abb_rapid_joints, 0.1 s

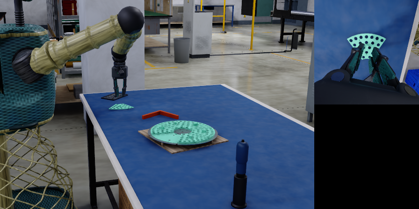R joints 120 31 60 128 -76 -65 21, 542 -31 85, 0 0 -100, -91 42 0, 24. Torso joints 507. Base. Camera -29 -2163 646, 33 90 -27, 94 -35 0
MoveAbsJ [120.3,31.4,60.1,127.5,-76.3,-65.1,21.4], vmax, fine, tool0;
g_MoveTo 24.0;
Set_torso [506.6];
Set_base [0.0,0.0,0.0];

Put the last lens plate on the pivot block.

MoveAbsJ [118.9,29.5,60.4,127.2,-77.5,-64.4,23.4], vmax, fine, tool0;
Set_torso [507.7];
